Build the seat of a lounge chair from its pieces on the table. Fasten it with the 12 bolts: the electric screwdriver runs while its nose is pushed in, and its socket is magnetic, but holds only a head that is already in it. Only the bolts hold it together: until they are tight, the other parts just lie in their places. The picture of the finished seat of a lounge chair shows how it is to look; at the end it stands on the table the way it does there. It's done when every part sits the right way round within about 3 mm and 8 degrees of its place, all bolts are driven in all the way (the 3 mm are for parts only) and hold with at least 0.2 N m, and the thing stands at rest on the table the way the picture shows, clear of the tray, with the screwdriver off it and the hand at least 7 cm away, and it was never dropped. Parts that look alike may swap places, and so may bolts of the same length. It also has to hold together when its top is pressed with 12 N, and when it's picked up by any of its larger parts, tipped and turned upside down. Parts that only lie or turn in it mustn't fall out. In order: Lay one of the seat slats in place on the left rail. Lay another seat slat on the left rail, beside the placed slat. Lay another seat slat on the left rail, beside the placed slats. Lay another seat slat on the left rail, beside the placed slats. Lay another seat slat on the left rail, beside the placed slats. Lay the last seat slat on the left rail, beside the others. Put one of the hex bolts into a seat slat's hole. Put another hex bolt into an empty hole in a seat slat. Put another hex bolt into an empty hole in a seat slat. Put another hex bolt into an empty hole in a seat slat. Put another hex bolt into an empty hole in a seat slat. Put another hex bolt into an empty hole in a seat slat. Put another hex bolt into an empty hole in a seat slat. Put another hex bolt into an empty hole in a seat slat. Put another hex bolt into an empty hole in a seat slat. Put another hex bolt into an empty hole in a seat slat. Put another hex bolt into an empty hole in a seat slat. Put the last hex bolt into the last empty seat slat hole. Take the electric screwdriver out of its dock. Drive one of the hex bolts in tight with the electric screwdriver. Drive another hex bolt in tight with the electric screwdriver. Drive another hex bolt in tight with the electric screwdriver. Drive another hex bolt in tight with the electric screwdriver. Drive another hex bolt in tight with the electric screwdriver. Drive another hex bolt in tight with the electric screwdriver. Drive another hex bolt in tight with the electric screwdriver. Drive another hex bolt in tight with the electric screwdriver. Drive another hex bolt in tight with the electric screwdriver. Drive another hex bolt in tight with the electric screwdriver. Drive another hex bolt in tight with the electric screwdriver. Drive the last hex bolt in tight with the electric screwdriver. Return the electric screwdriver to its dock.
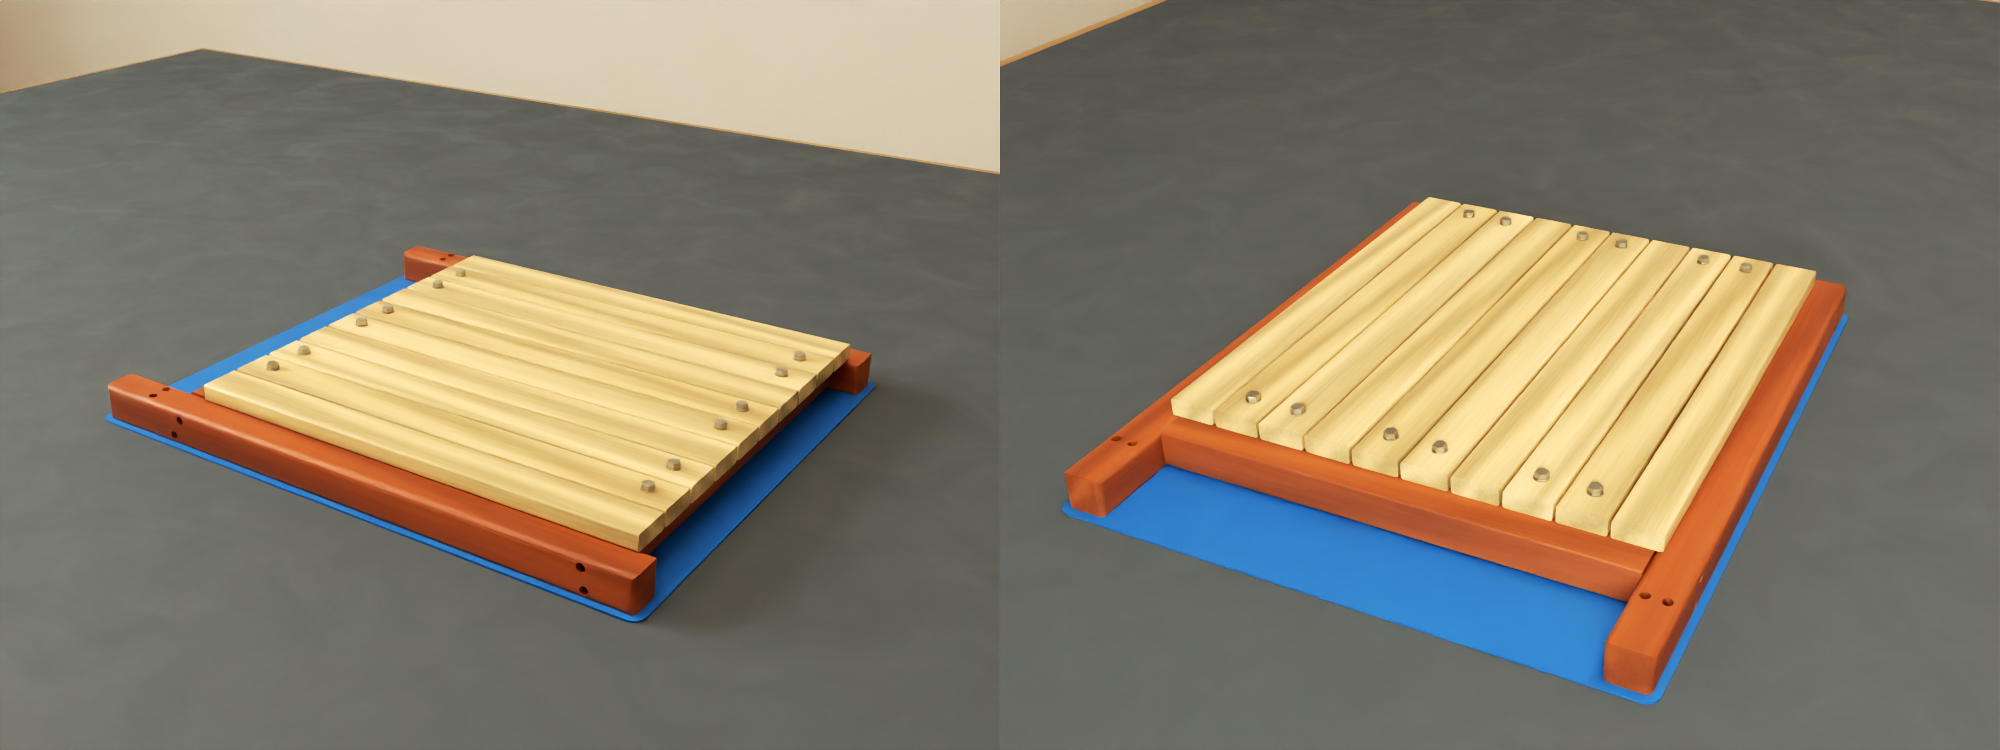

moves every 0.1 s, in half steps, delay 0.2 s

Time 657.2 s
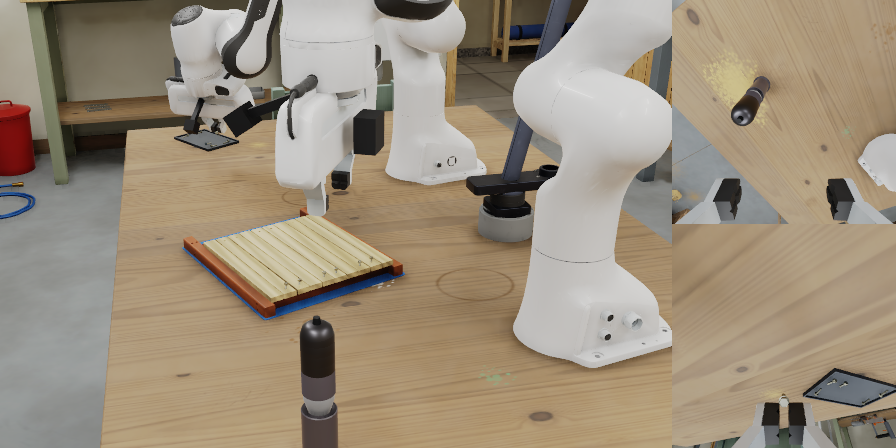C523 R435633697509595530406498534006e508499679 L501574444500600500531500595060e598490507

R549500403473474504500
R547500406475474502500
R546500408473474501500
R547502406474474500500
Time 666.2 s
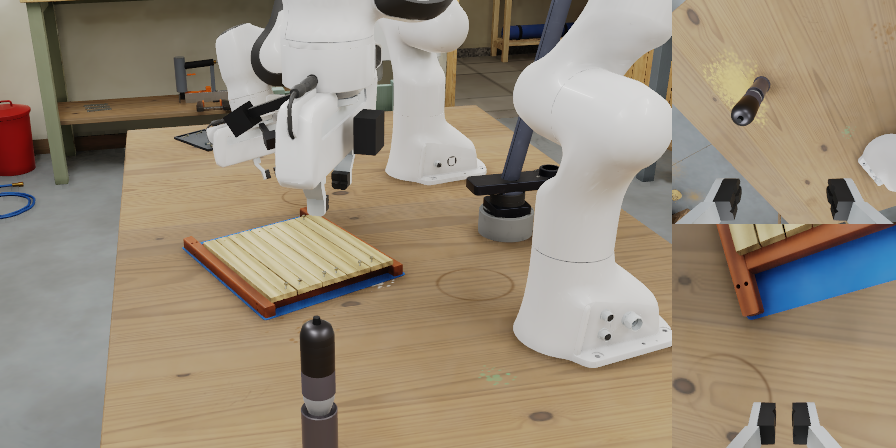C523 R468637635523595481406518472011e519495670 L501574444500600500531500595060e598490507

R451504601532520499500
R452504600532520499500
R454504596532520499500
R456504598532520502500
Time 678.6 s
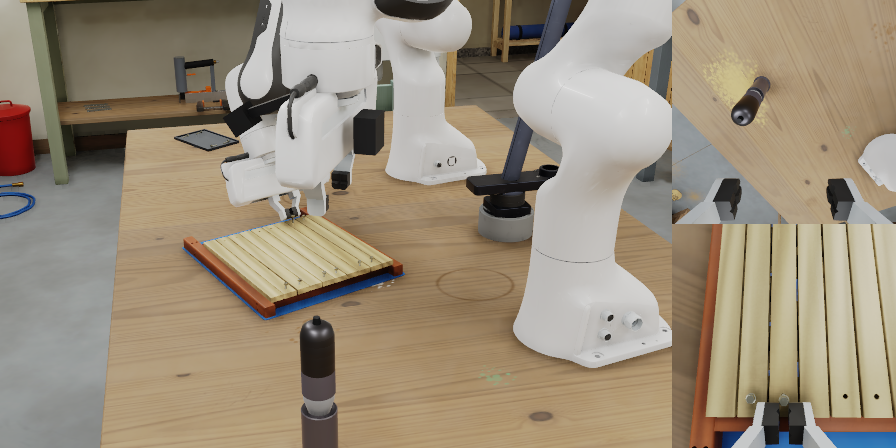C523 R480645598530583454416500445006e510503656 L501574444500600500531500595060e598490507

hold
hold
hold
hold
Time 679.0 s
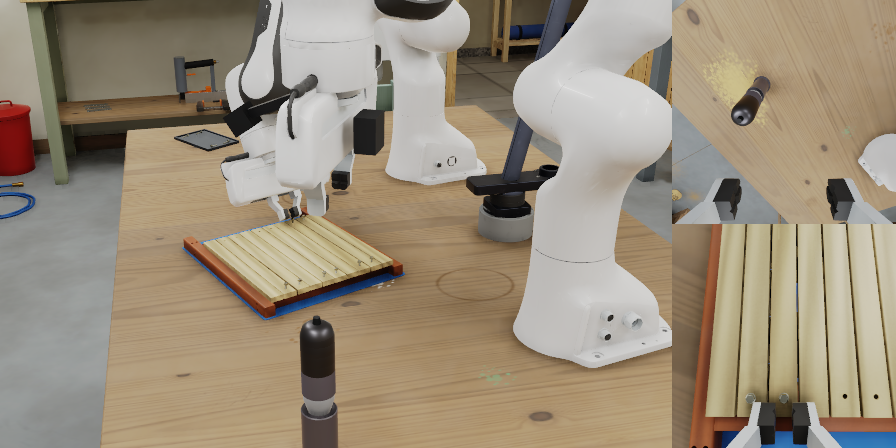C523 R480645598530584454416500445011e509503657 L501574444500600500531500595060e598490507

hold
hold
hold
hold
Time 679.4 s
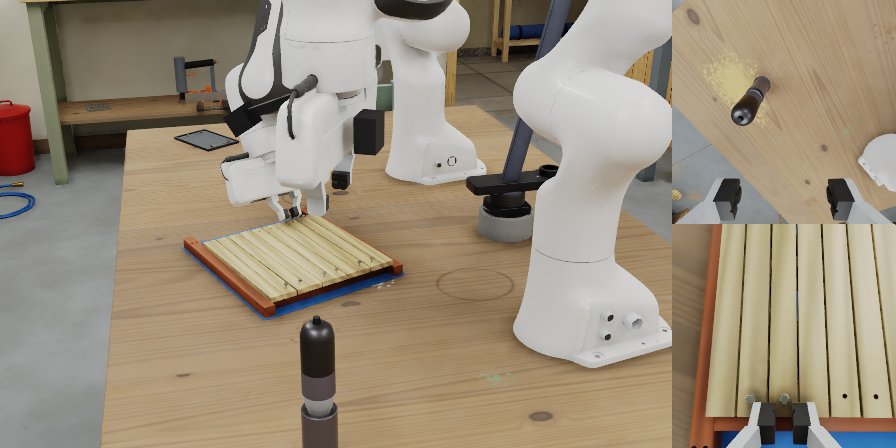C523 R480645598530584454416500445011e509503657 L501574444500600500531500595060e598490507

hold
hold
hold
hold
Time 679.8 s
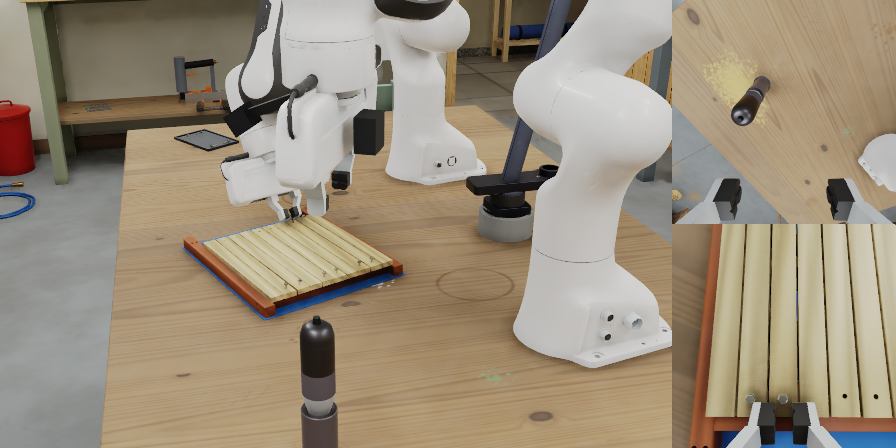C523 R480645598530584454416500445011e509503657 L501574444500600500531500595060e598490507

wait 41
R500498500
R500490500
R499480504501506498500
R496470517506520494500
R488466537510538488500
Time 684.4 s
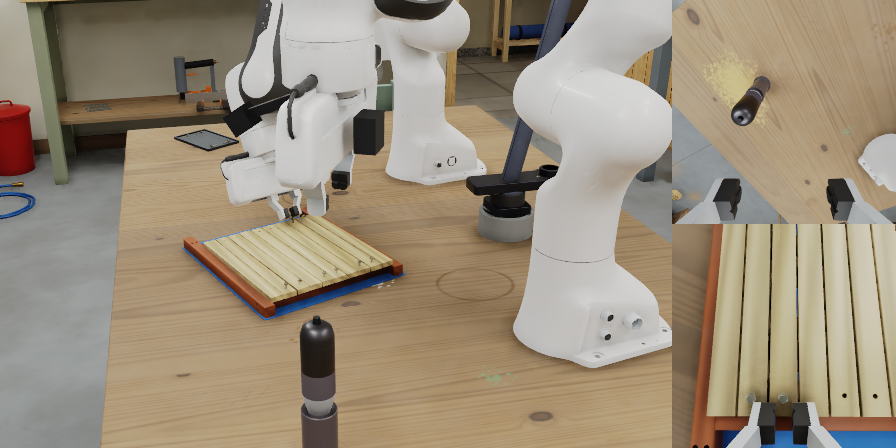C523 R480644598530584454416500445011e509503657 L501574444500600500531500595060e598490507

R473470566516558482500
R464480591518574476500
R465488601516582475500
R466494604515584474500
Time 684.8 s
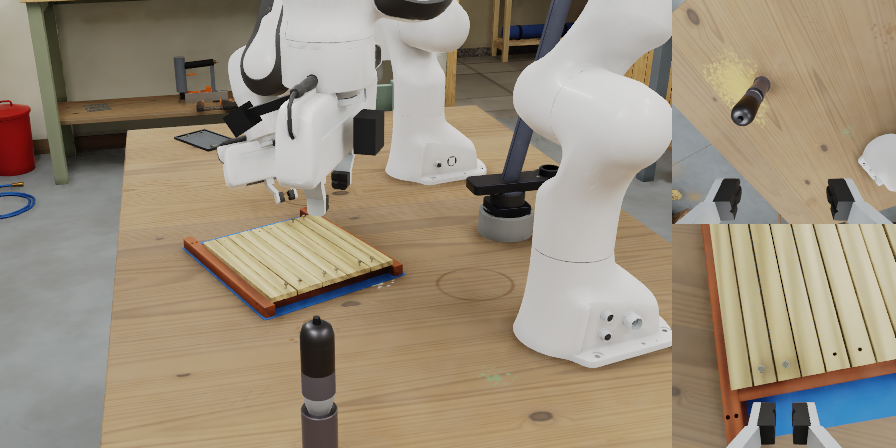C523 R477638606525585453405510469011e516498663 L501574444500600500531500595060e598490507

R464502603513584473500
R462506602509584472500
R467504602506582473500
R468500604503582473500
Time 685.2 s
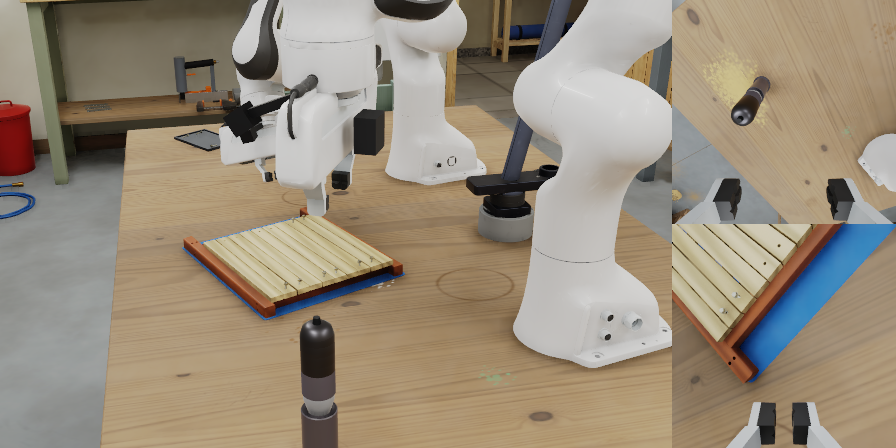C523 R469636627512586451409529530011e520495670 L501574444500600500531500595060e598490507

R467502605500584471500
R466506607497584472500
R464504606494582472500
R464502603490582472500
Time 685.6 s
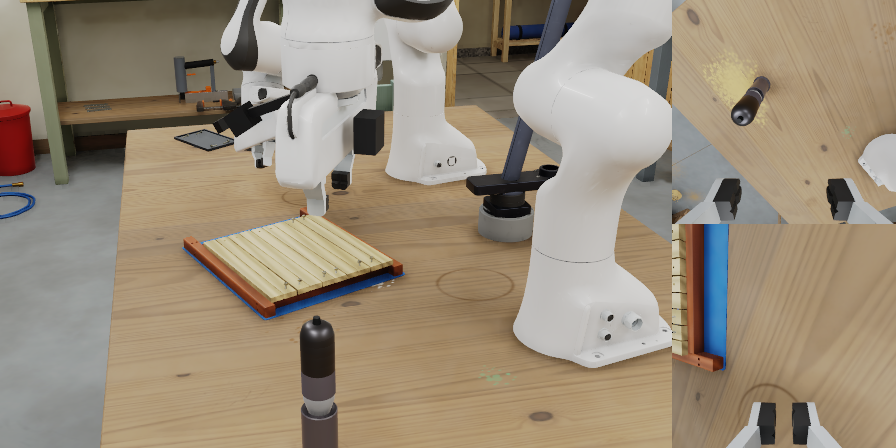C523 R462637649499586450451544576011e519494676 L501574444500600500531500595060e598490507

R464500603488582471500
R464500603485582471500
R464498603483580472500
R464500603478580471500
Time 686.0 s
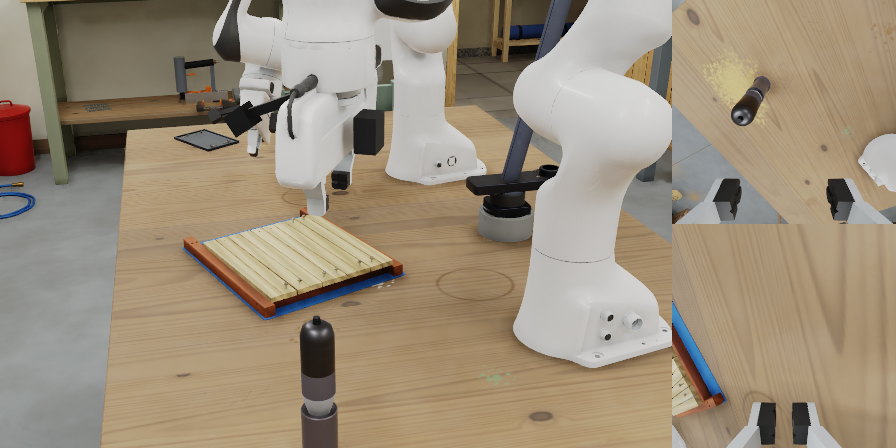C523 R455638671486584448512553584011e516495682 L501574444500600500531500595060e598490507

R466500604476580470500
R466500607474578471500
R466500607469578470500
R466500607466576471500
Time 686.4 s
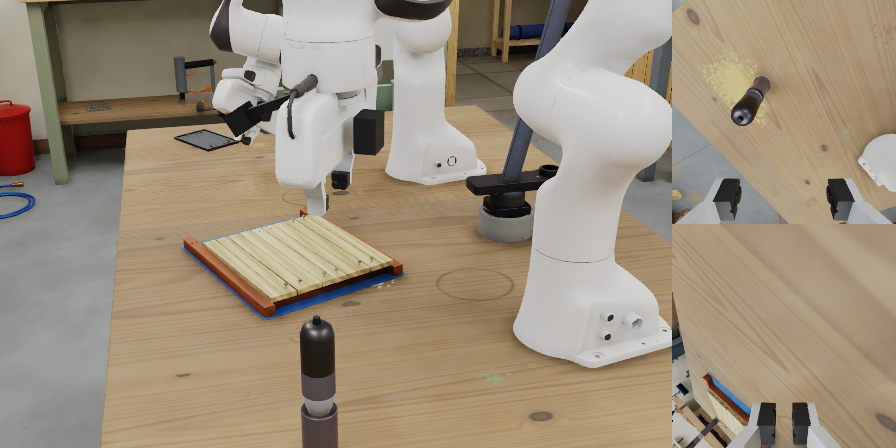C523 R448637692474581448566555551011e512497689 L501574444500600500531500595060e598490507

R466502604464576472500
R467506602462574470500
R468514601459572471500
R468522596458570473500
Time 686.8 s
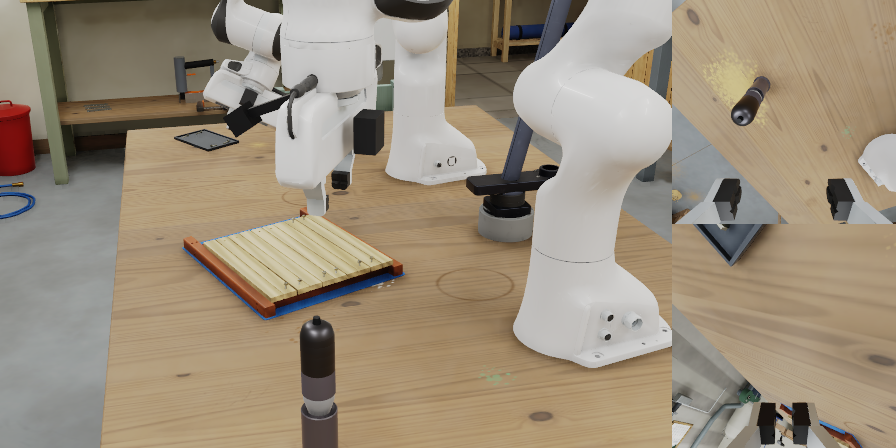C523 R440638714462576447591542493011e506501696 L501574444500600500531500595060e598490507

R473534585457564474500
R479540565464552479500
R489536536477532487500
R493526510491514496500
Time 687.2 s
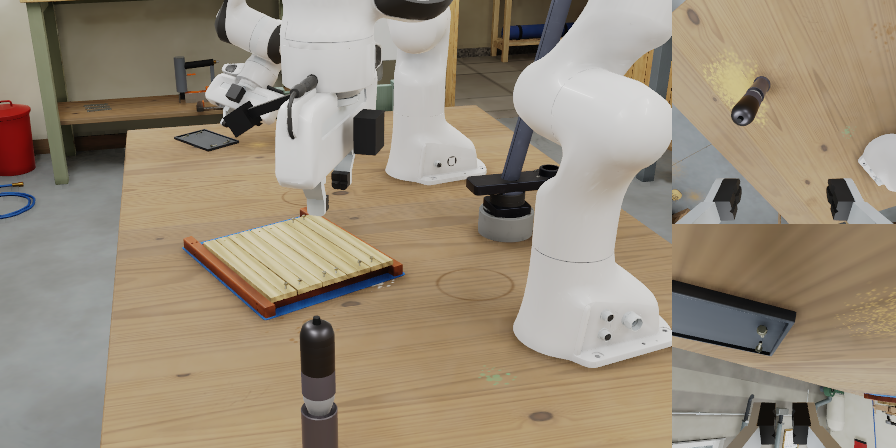C523 R434642734451569447580511440011e497509705 L501574444500600500531500595060e598490507

R498514499497504501500
hold
hold
hold
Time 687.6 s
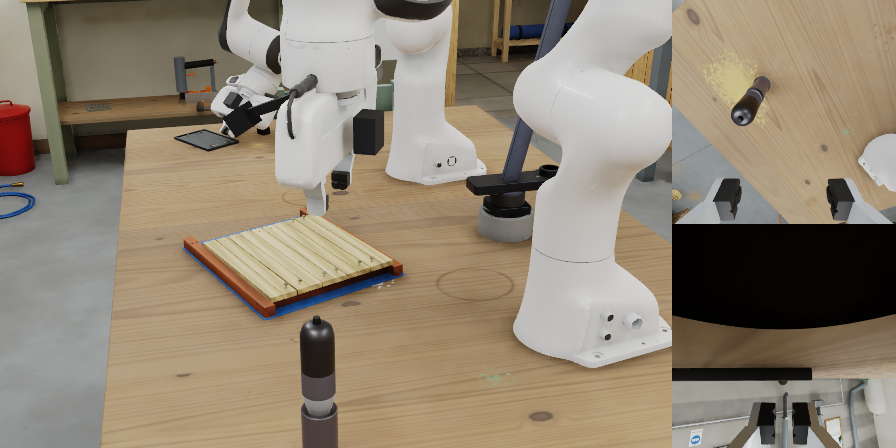C523 R432648739447566447570499428011e492515709 L501574444500600500531500595060e598490507

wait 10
R498500499
R498502499498498496500
R497506501496498495500
R498510503496498495500
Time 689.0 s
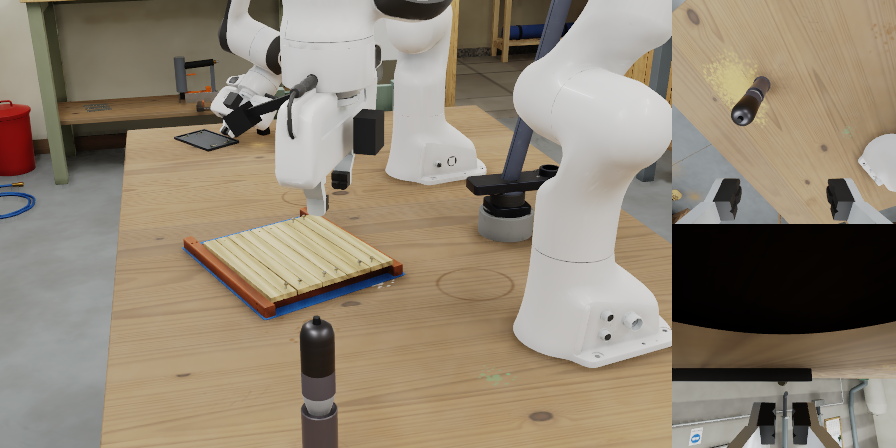C523 R432648739447566448570500428011e492515709 L501574444500600500531500595060e598490507

R498510503497496498500
R499508502497496498500
R500504500496498495500
R501504498496498495500
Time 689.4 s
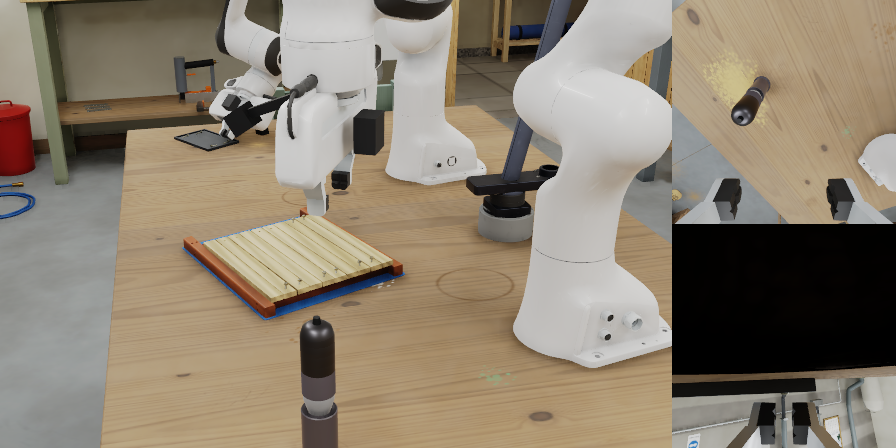C523 R432649739450567445571496430011e491516710 L501574444500600500531500595060e598490507

R500502500495498497500
R499502502495496497500
R498498503498496496500
R495498504498498496500
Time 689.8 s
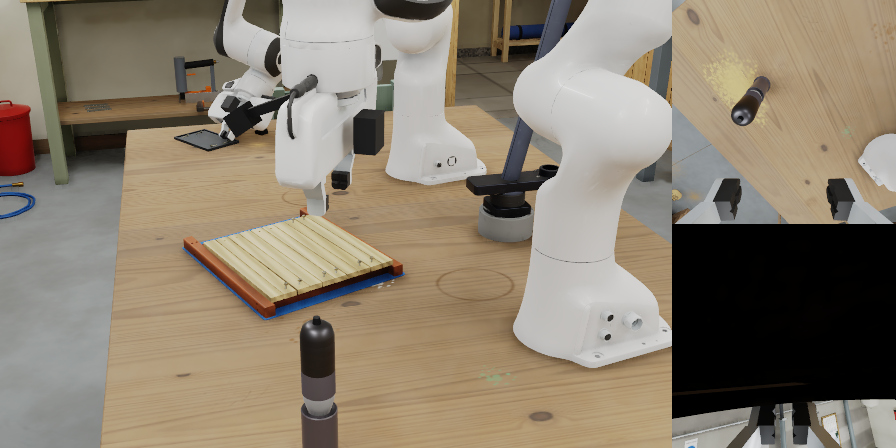C523 R432650739453566442572491432011e490518710 L501574444500600500531500595060e598490507

R495500504498498496500
R495502504
R495500504
R498500503
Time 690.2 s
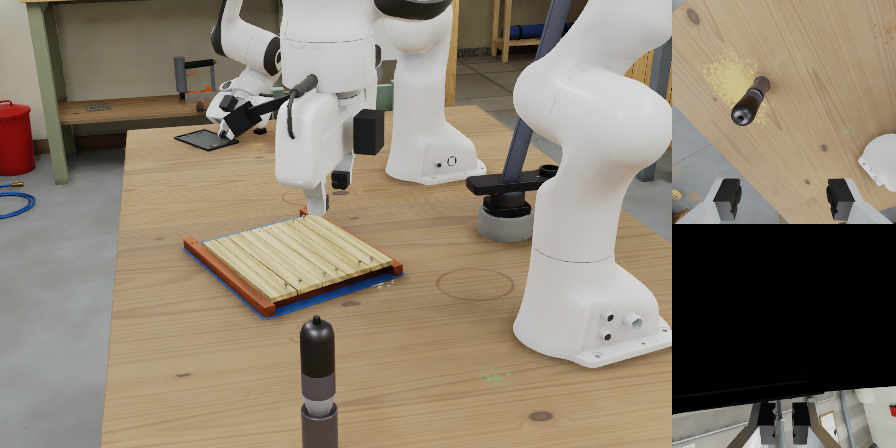C523 R431650740456566439574488433011e489519711 L501574444500600500531500595060e598490507

hold
hold
hold
hold
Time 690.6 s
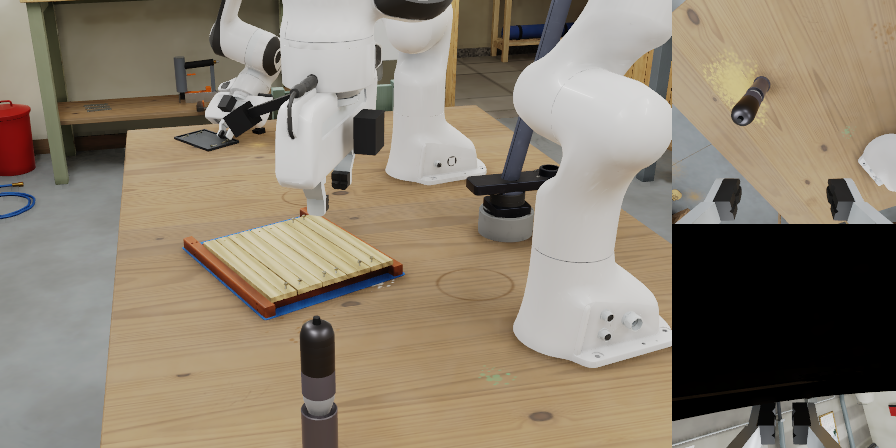C523 R430650740457566439574487434011e489519711 L501574444500600500531500595060e598490507

hold
Re510496514
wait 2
L500500500
R500500500
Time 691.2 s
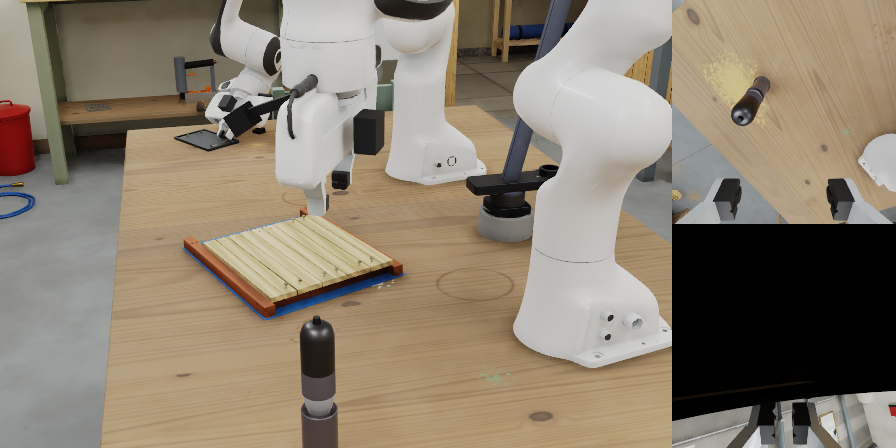C523 R430650740457566439574487434011e490519713 L501574444500600500531500595060e598490507

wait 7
R500500500501502503500
R500500500506506506500
R500502500510510511500
R501502498511512512500
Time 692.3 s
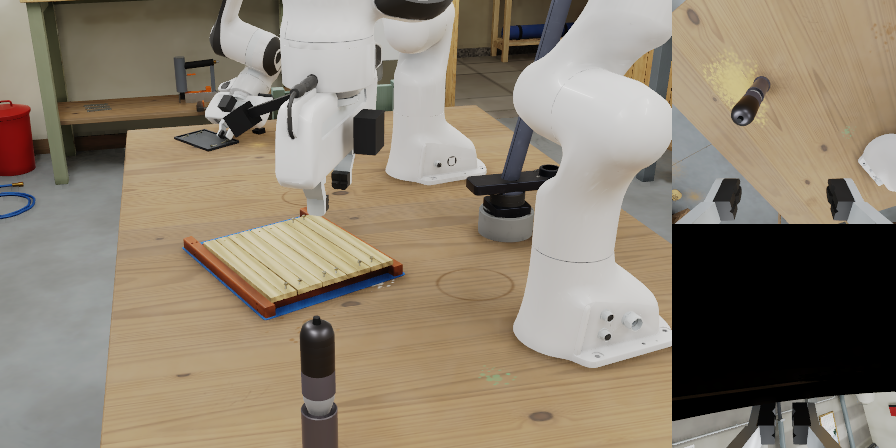C523 R430650740456566439574488433011e490519713 L501574444500600500531500595060e598490507

R504504498510512511500
R502502497
hold
hold
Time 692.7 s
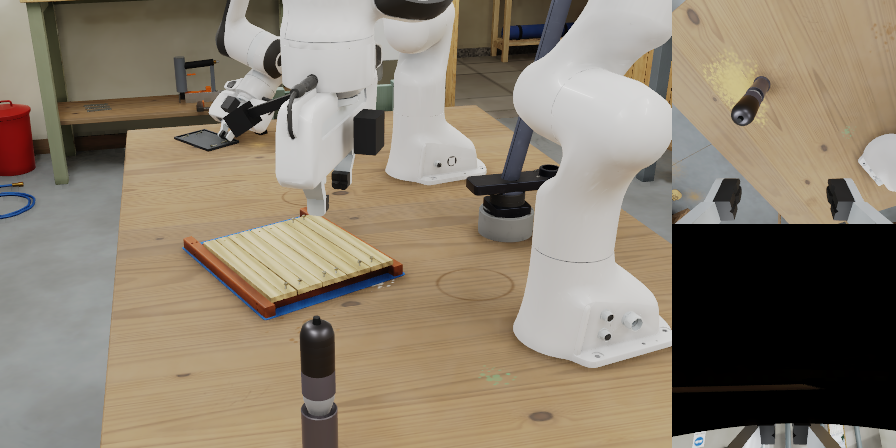C523 R430651740446566448569499427011e491517712 L501574444500600500531500595060e598490507

hold
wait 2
R500500500500500500489
hold
hold
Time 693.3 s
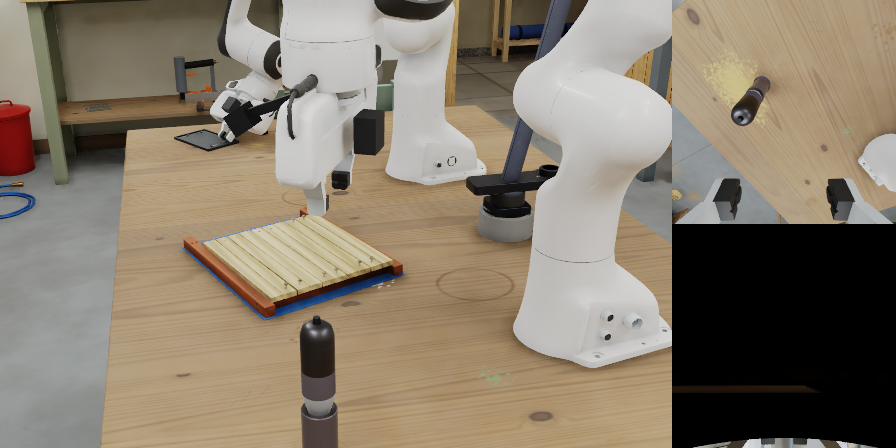C523 R431651740445566449568499427011e491517712 L501574444500600500531500595060e598490507

hold
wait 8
R500494500
R503486499
R502470497508490505500
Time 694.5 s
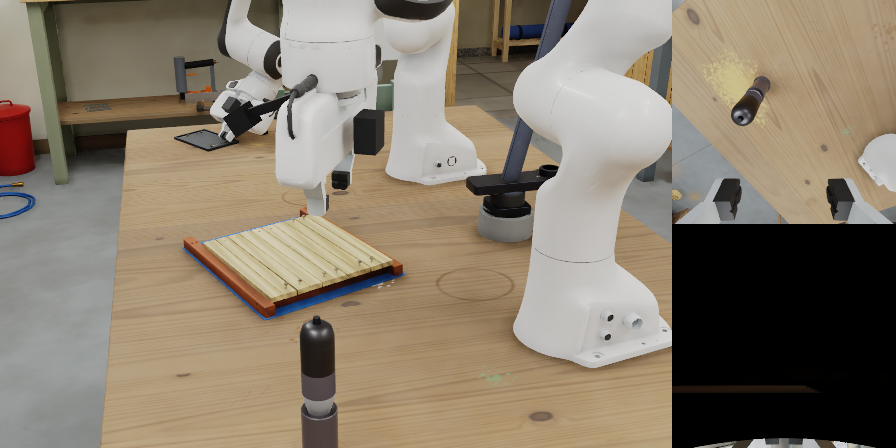C523 R431651740445566449568499427006e491517712 L501574444500600500531500595060e598490507

R503456488520476510500
R507446464531460515500
R514444438539446521500
R521454413541436525500
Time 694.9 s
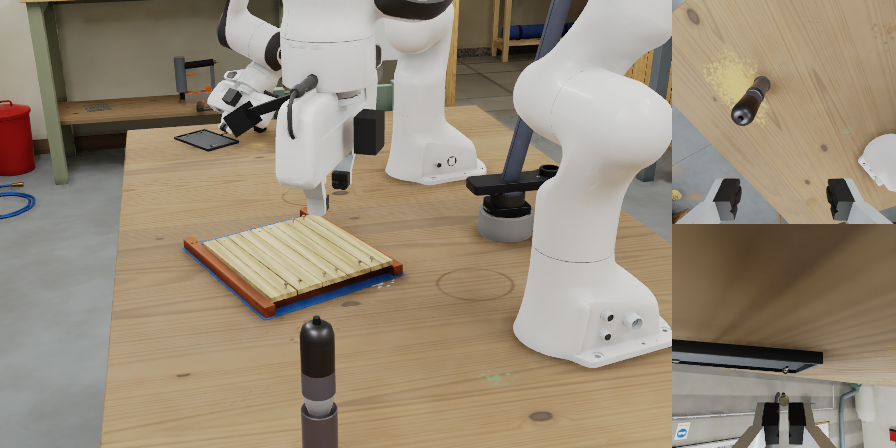C523 R431644738447568449575510435006e495512710 L501574444500600500531500595060e598490507

R526468402541432525500
R527482396539430525500
R528488394537430527500
R529494393536428526500
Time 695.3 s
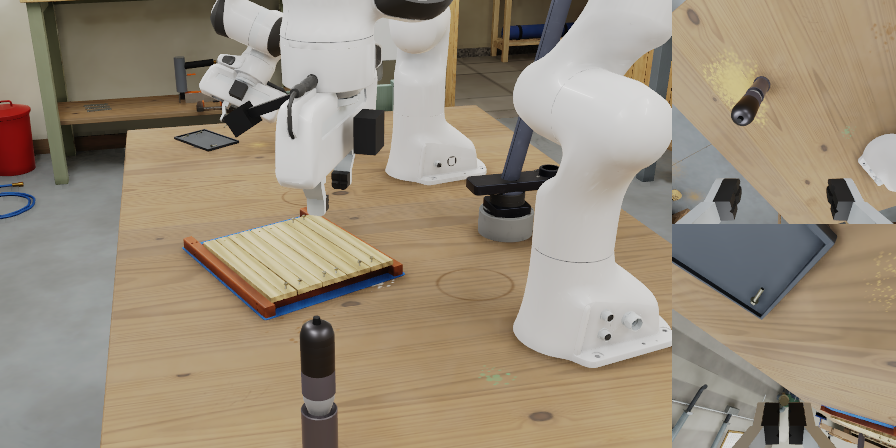C523 R436635720457574449590539481006e505502700 L501574444500600500531500595060e598490507

R529498393533428526500
R528500392530426524500
R527500393527426525500
R528498394524426525500
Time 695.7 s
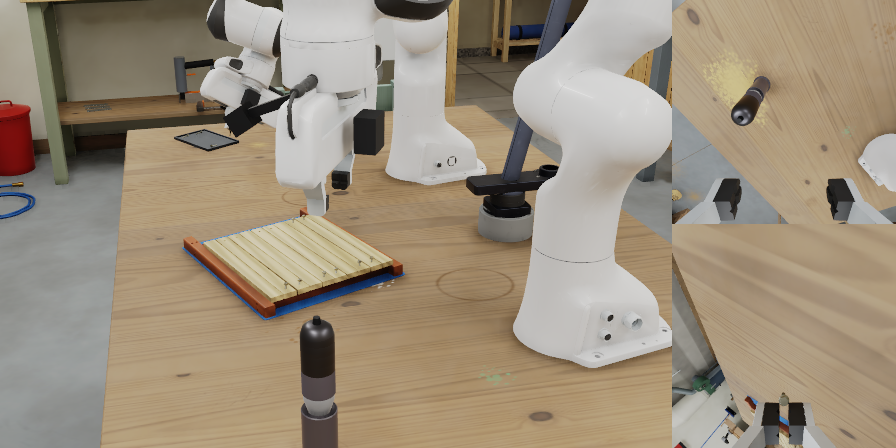C523 R442634699469580449575554538006e512497692 L501574444500600500531500595060e598490507

R529498397521424526500
R527498396519424526500
R524498397517424525500
R524498397512424525500
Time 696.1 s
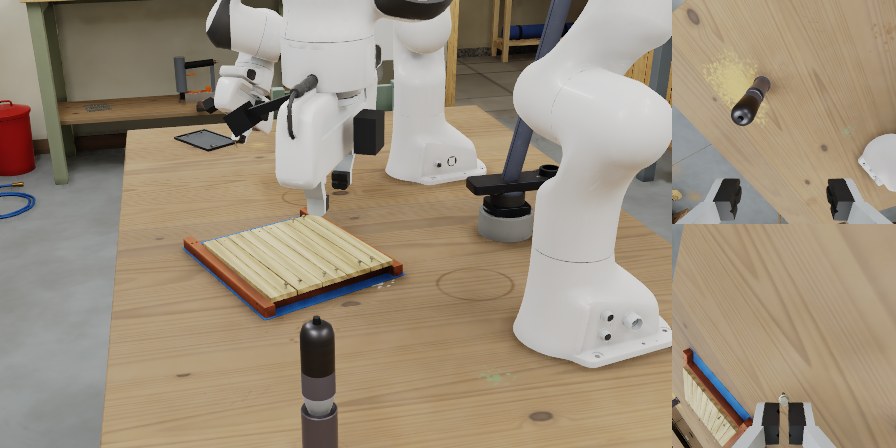C523 R448634677481584449531554578006e517494685 L501574444500600500531500595060e598490507

R526498398510422525500
R526498398507422526500
R524494397505422525500
R526494395501422524500
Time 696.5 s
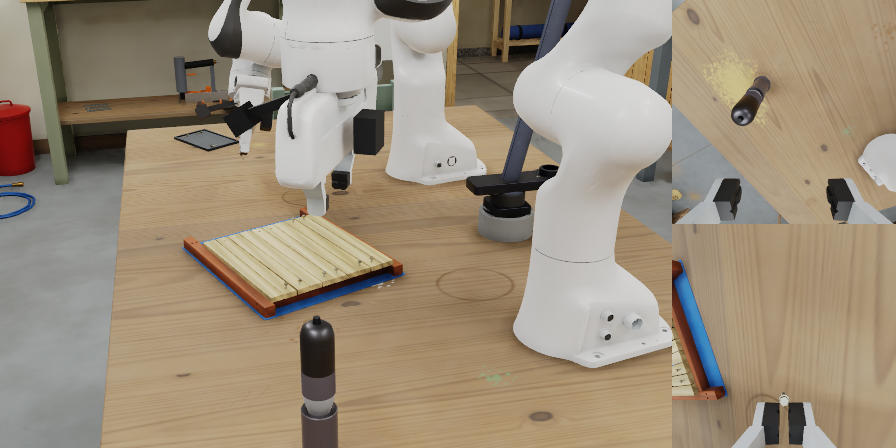C523 R453633655493586450473547584006e519494679 L501574444500600500531500595060e598490507

R527494396498422525500
R528496394496422524500
R528494394495422526500
R530498395491422525500
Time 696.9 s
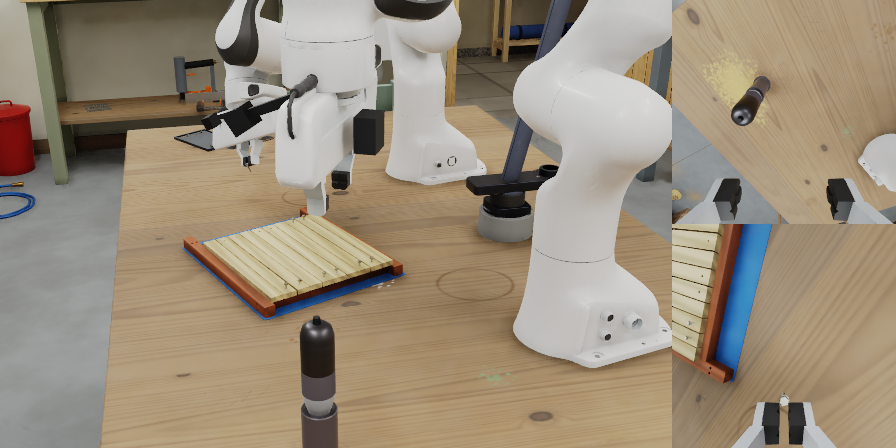C523 R459632633506587451424536554006e520494674 L501574444500600500531500595060e598490507

R529500397488422526500
R529504397486424525500
R527506396484424525500
R525514407481428521500
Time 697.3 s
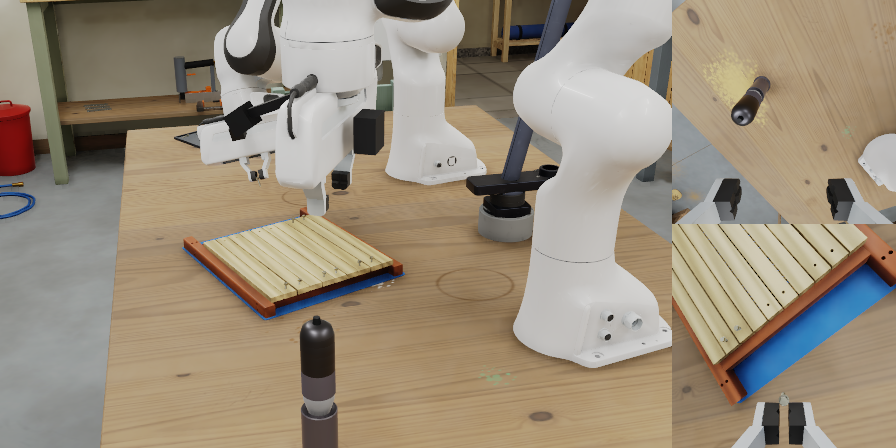C523 R465632611518586453402521499006e517496668 L501574444500600500531500595060e598490507

R521524420481436519500
R512528448485458512500
R506528476491480506500
R498518496496494502500
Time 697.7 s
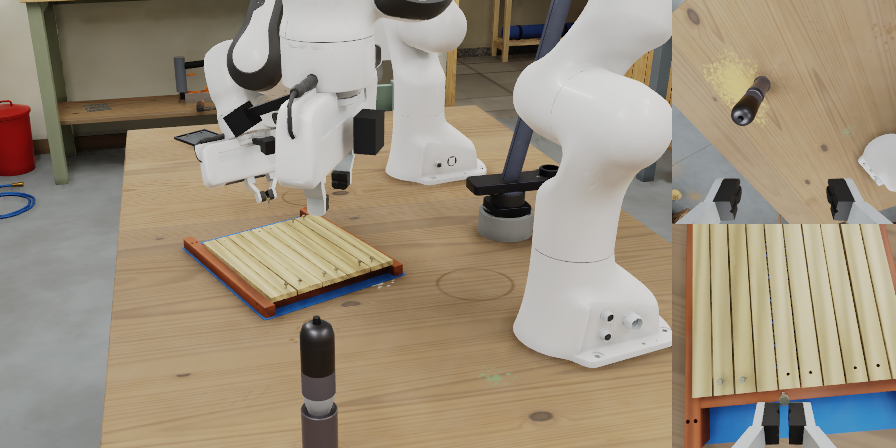C523 R470635593529584454413503450006e511501662 L501574444500600500531501595060e598490507

hold
hold
hold
hold
